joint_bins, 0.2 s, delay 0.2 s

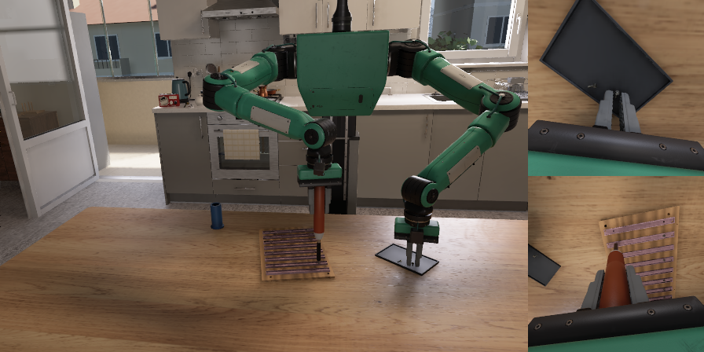R joints 81 20 -99 81 -96 77 50, 638 -61 181, 0 0 -100, 21 -98 0, 29. L joints 67 32 -101 78 -106 63 -136, 613 200 19, 0 0 -100, 15 99 0, 10. Torso joints 741. Base. Camera 1617 -32 606, -93 -17 -32, -17 99 -4

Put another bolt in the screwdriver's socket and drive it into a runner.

128 128 128 128 128 128 128 0 128 128 128 128 128 128 128 24 128 128 128 128
